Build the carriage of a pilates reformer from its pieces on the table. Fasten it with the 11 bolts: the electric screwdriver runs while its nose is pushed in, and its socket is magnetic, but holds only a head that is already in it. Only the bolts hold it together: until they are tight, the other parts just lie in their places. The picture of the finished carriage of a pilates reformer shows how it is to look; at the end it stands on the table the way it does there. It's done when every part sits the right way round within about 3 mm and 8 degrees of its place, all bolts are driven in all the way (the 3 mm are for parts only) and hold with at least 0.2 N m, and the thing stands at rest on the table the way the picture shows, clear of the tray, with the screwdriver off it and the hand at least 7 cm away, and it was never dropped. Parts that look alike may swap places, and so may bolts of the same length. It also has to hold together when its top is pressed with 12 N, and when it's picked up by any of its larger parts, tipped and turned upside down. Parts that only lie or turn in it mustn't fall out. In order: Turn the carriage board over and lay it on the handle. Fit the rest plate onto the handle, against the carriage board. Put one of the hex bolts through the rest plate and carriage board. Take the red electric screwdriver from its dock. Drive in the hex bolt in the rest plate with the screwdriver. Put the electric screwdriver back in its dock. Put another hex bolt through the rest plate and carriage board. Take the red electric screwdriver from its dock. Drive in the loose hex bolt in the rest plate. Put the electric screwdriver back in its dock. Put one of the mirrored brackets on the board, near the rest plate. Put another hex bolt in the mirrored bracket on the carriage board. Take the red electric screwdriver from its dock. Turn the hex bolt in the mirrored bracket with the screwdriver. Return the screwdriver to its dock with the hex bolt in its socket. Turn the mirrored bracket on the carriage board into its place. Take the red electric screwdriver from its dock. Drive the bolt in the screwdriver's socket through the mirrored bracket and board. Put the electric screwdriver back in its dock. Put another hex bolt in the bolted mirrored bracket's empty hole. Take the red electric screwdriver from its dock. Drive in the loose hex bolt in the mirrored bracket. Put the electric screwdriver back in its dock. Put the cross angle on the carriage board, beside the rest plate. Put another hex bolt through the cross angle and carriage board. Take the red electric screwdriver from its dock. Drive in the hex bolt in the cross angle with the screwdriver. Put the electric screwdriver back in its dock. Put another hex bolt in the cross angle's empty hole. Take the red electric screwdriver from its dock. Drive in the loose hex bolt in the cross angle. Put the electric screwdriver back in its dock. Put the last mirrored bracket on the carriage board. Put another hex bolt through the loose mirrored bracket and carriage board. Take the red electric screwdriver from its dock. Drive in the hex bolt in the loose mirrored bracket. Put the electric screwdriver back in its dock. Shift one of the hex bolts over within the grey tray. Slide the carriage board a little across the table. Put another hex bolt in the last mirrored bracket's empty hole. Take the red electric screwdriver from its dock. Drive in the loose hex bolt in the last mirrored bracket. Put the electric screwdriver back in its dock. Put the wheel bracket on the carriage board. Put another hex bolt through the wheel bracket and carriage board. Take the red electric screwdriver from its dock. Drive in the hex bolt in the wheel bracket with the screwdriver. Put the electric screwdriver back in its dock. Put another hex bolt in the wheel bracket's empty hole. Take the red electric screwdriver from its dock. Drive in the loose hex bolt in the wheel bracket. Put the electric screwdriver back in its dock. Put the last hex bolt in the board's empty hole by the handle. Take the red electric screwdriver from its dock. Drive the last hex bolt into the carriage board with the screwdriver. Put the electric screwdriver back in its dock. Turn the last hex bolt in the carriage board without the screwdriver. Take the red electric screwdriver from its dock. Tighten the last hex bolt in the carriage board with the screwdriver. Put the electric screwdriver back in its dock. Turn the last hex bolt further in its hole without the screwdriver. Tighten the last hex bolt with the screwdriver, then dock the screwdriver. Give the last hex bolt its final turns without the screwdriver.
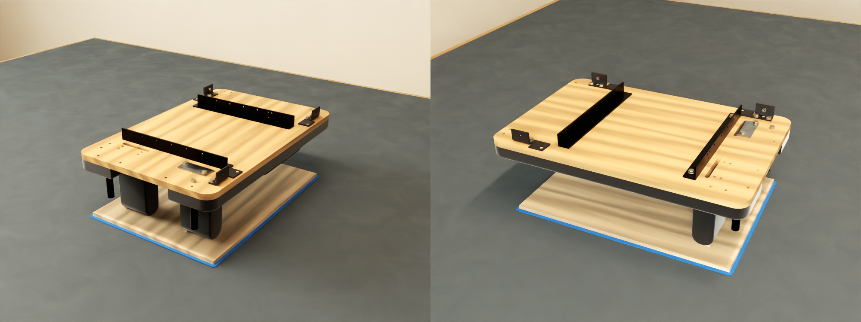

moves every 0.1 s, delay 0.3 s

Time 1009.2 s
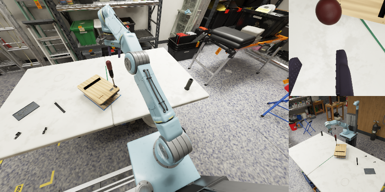C552 R446581403489598481401491514052e494562349

R496500485503467501500
R498501483501467502500
R497502483501467502500
R495503484501467502500
R496502482501467502500e512488493
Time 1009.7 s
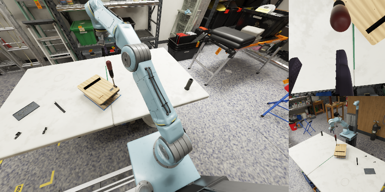C552 R444576397497600494411494455052e494550340

R497502483501466502500
R498502485501467502500
R499502489501467502500
R503503495501467502500
R505503500501467502500
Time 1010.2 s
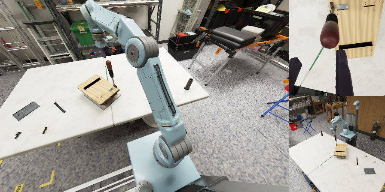C552 R442577388497600494456493410052e500542335

R506503501501467502500
R506504501501471502500
R503502501500483502500
hold
hold
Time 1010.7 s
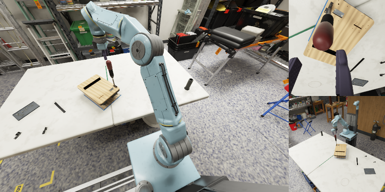C552 R444579386498600494518495402052e504540334

hold
hold
hold
hold
hold
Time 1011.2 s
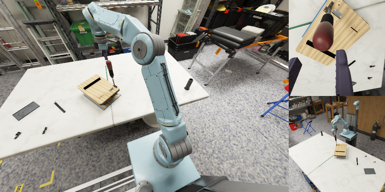C552 R445579386497600494527495404052e505540335

R502501500501492500500
R505504501501479501500
R506505502501470502500
R506505503501467502500
R506504502501468502500
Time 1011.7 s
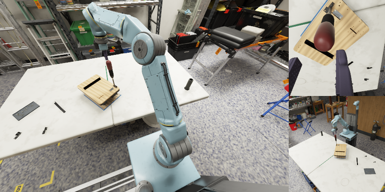C552 R445579386497600494536496407052e506540335

R506503502501472502500
R505503502501478501500
R503502501500483501500
R502501501500488501500
R501500500500493500500
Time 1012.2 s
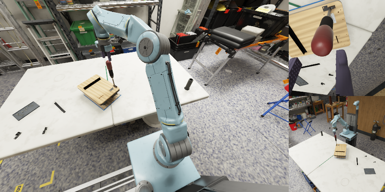C552 R448582388497600495580499441052e510539336

R500500499500496500500
hold
hold
hold
hold
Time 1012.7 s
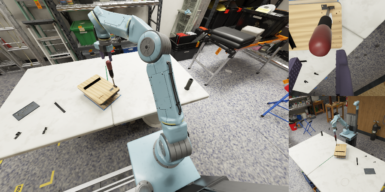C552 R449582388497600494589500455052e511539337

hold
hold
hold
R500501500e502502503
R500506501
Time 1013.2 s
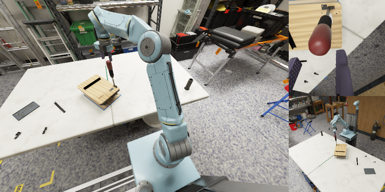C552 R449582388497600494589500455052e511539337

R500512501
R500515499
R500516499
R500517499
R499517499
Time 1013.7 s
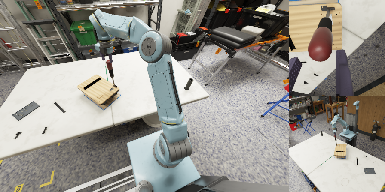C552 R449586388497600494589500455052e512540338

R499514500
R499511500
R500508500
R500506501
R499504500
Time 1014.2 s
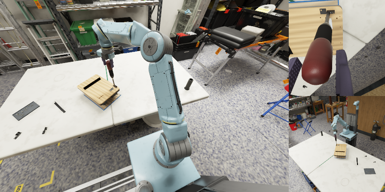C552 R449594387497600494589500455052e513541339

hold
hold
R500500500
hold
hold
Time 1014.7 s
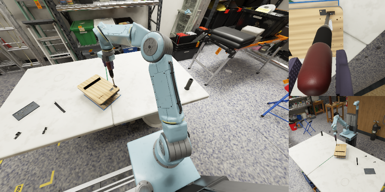C552 R448597387497600494589500455052e514541340

hold
hold
hold
hold
hold
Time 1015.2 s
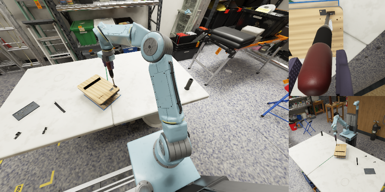C552 R448597387497600494589500455052e514541340

hold
hold
hold
hold
hold
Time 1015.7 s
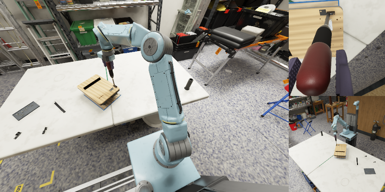C552 R448597387497600494589500455052e514541340

hold
hold
hold
hold
hold
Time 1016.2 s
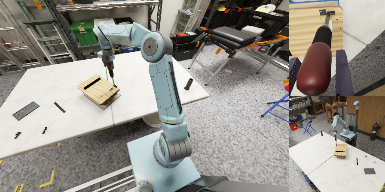C552 R448597387497600494589500455052e514541340

hold
hold
hold
hold
hold
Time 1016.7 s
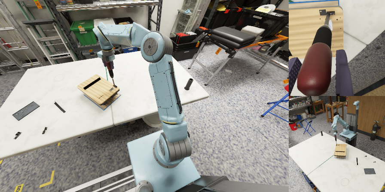C552 R448597387497600494589500455052e514541340

hold
hold
hold
hold
hold
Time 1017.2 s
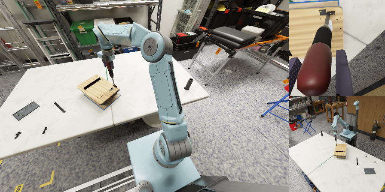C552 R448597387497600494589500455052e514541340

hold
hold
hold
hold
hold
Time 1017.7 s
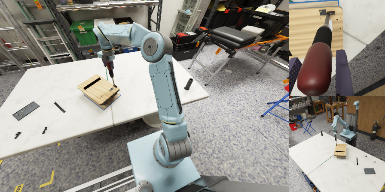C552 R448597387497600494589500455052e514541340

hold
hold
hold
hold
hold
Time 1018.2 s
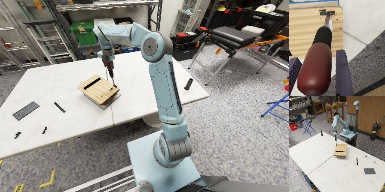C552 R448597387497600494589500455052e514541340

hold
hold
hold
hold
hold
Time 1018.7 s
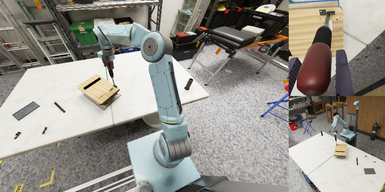C552 R448597387497600494589500455052e514541340

hold
hold
hold
hold
hold
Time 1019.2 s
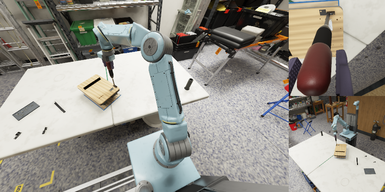C552 R448597387497600494589500455052e514541340

hold
hold
hold
hold
hold
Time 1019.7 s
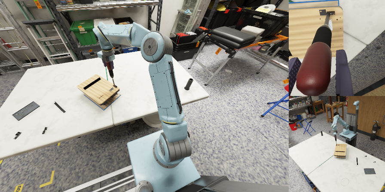C552 R448597387497600494589500455052e514541340

hold
hold
hold
hold
hold
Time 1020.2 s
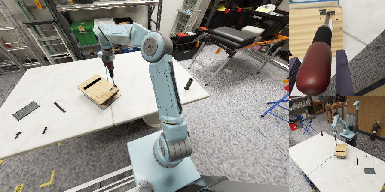C552 R448597387497600494589500455052e514541340

R500502501
R499504501
R499506501
R499505501499500501500
R499505501
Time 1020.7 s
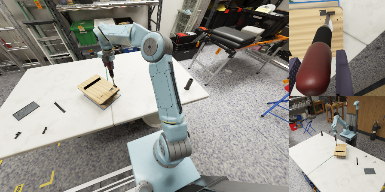C552 R448597388497600494589500455052e514541340

R500504501
hold
R500501501
R500502501
hold
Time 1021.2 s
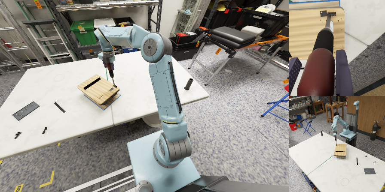C552 R448600388496600493589500455052e514543341

R500502500
hold
R499502500
R499501500499500501500
hold
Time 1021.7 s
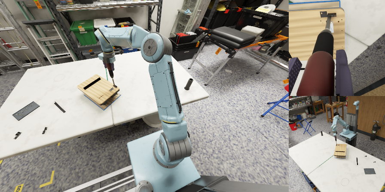C552 R448601388496600493589500455052e514543342

R500500500500500500500
hold
R500500500
hold
hold
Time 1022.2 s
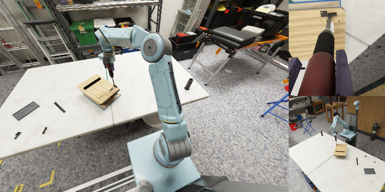C552 R448601388496600493589501455052e514543342

hold
hold
hold
hold
hold
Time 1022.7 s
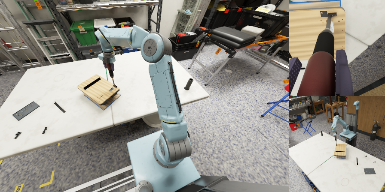C552 R448601388496600493589501455052e514543342

hold
hold
hold
hold
hold
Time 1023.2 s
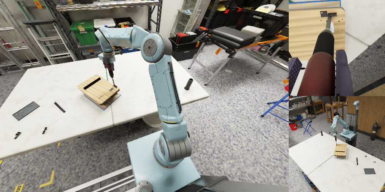C552 R448601388496600493589501455052e514543342

hold
R499500500
R499499501
hold
R500500500
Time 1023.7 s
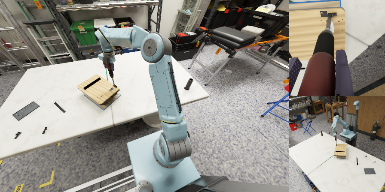C552 R448601388496600493589501455052e514543342

R500500499500500500472
R500500500
hold
hold
hold
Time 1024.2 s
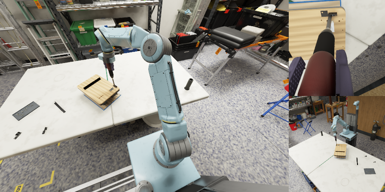C552 R448601388496600493589501455039e513543342

hold
R500500500
hold
hold
hold
